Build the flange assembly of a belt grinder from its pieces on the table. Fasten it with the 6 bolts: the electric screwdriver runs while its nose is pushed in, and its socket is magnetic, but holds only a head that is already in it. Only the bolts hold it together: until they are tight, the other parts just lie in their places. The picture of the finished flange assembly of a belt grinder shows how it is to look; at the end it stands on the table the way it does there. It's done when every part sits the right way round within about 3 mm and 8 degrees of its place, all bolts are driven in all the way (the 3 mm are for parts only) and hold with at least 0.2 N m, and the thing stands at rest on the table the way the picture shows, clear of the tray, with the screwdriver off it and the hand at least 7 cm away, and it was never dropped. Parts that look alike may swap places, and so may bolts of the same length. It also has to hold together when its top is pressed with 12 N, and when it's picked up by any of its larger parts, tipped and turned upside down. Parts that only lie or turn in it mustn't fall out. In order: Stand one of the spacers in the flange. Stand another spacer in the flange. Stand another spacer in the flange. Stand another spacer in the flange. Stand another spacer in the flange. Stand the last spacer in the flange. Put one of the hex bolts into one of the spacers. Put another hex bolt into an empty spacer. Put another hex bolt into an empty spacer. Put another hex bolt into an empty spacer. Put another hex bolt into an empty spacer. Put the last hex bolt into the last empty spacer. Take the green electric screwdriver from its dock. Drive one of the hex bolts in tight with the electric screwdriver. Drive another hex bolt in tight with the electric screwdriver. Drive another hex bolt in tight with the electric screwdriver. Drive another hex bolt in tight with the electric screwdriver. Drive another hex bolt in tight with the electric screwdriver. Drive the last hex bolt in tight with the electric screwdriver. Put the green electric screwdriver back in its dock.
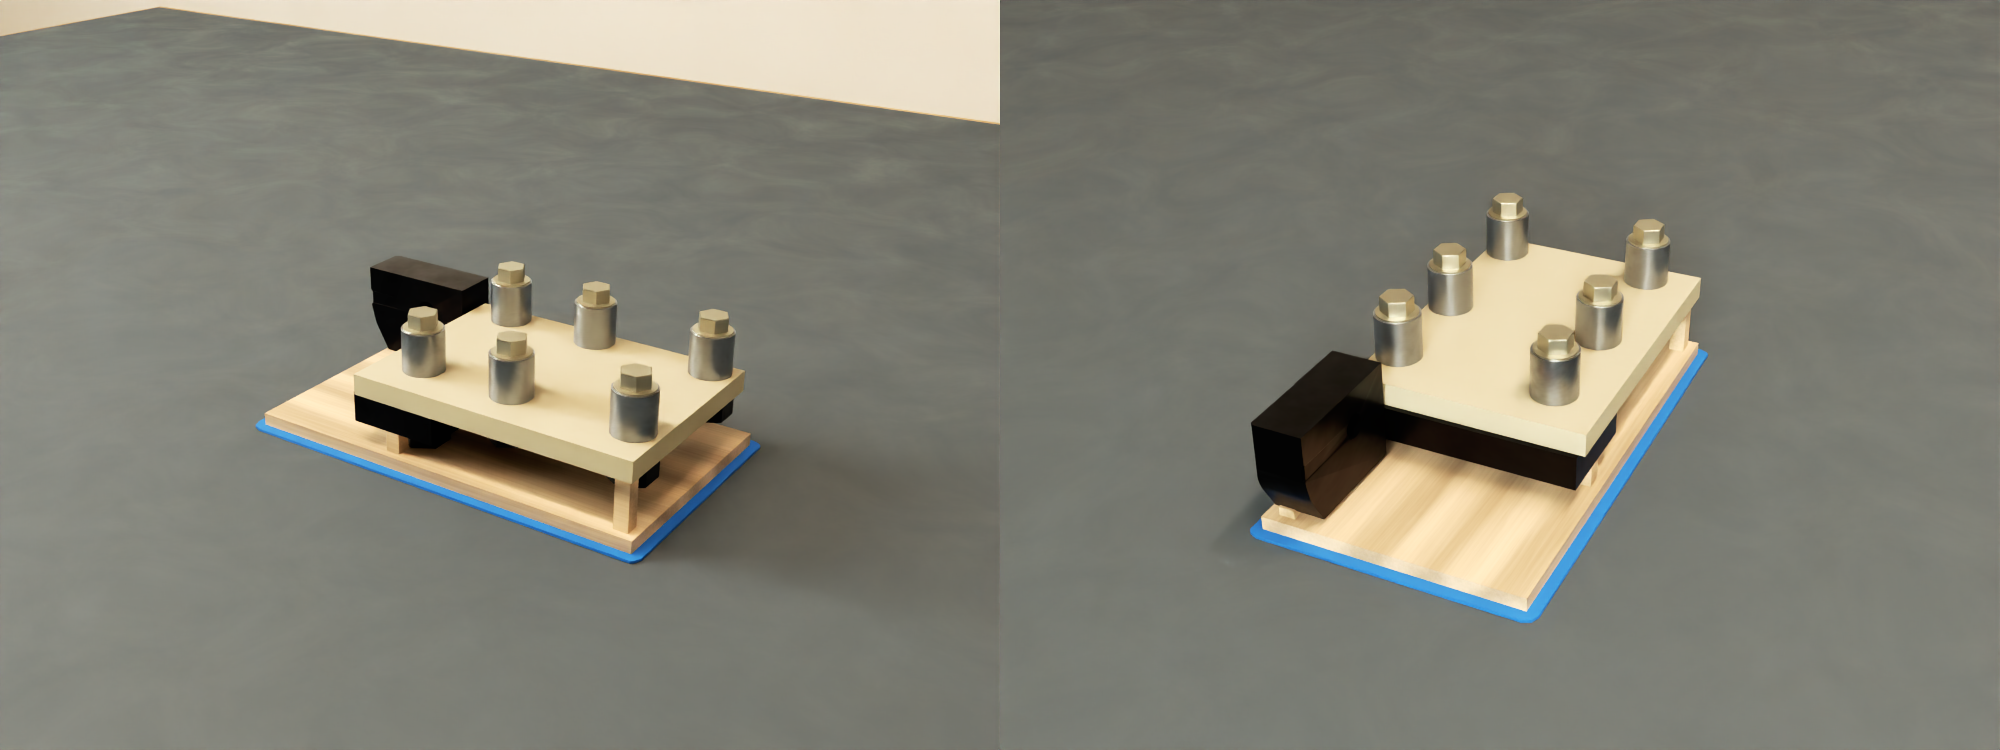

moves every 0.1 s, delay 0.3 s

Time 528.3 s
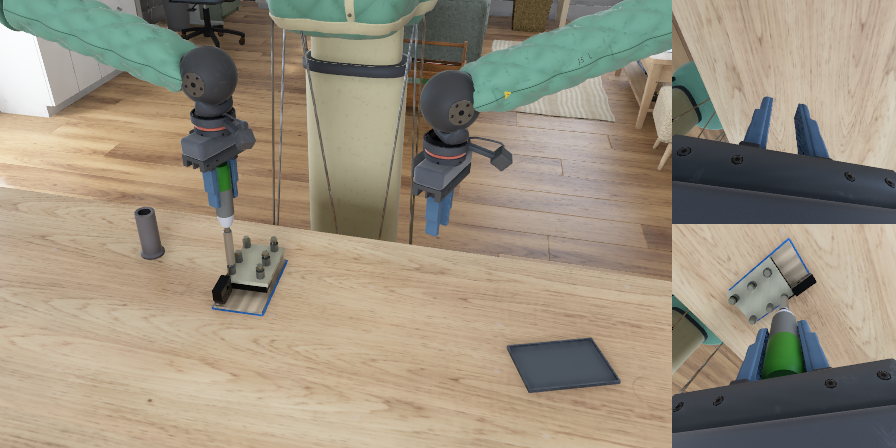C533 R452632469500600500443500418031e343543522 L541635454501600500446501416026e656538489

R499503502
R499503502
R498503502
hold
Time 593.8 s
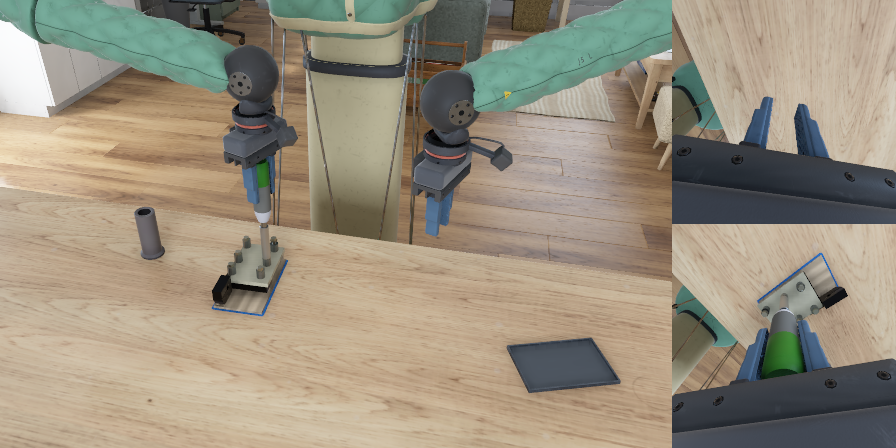C533 R468633475501600501444501417031e352548515 L541635454501600500446501416026e655538489

R500492528
R499495529
R500497523
R501498514
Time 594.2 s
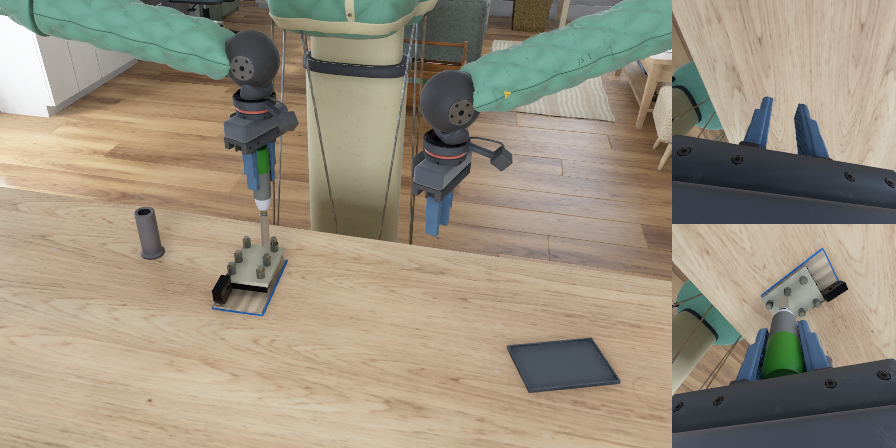C533 R468628479500600500444500417031e350546516 L541635454501600500446501416026e655538489

R500499506
hold
hold
hold
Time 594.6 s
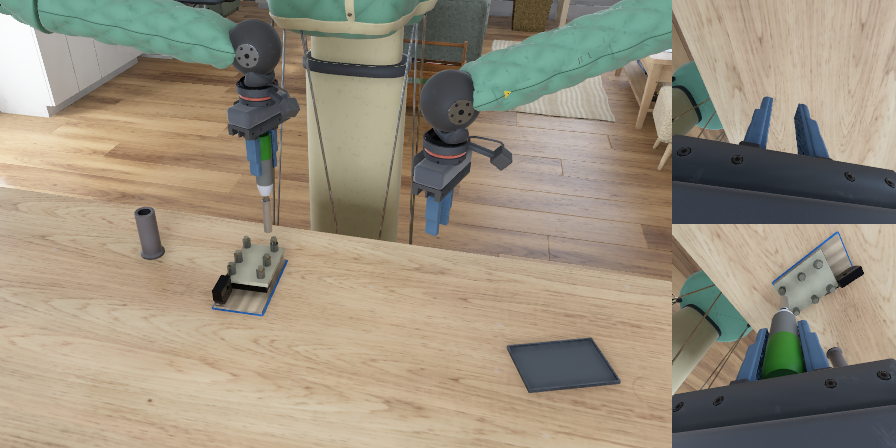C533 R468627488500600500444500417031e348547518 L541635454501600500446501416026e655538489

hold
hold
hold
hold
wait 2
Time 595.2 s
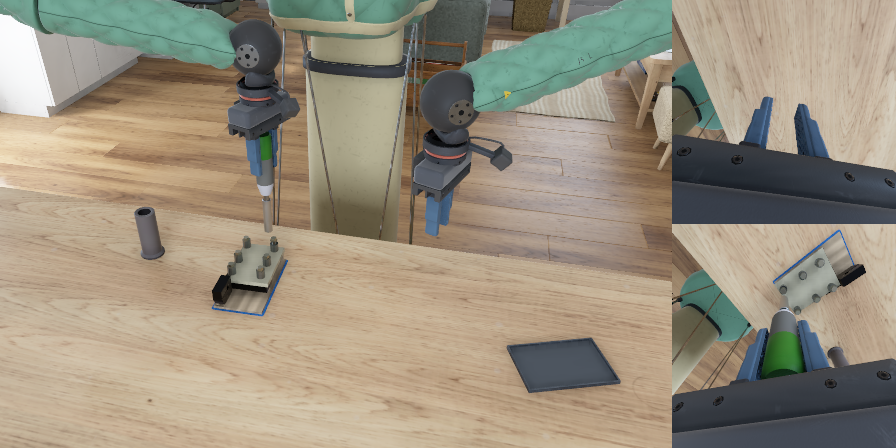C533 R468627489500600500444500417031e348547518 L541635454501600500446501416026e655538489

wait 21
R500498501
R503499499
R505500498e507500492
R505502498
R503503498
R502502499
R500501501
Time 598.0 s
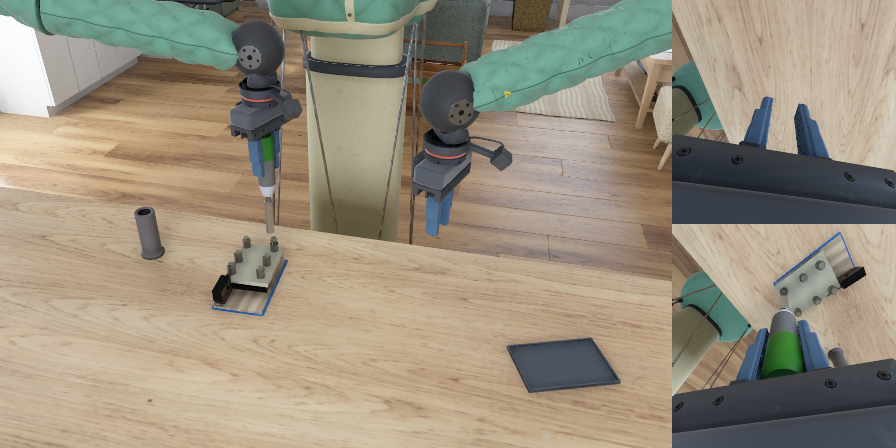C533 R469628488500600500444500417031e350547517 L541635454501600500446501416026e656538489

R499500502
R499500502
hold
R500499501
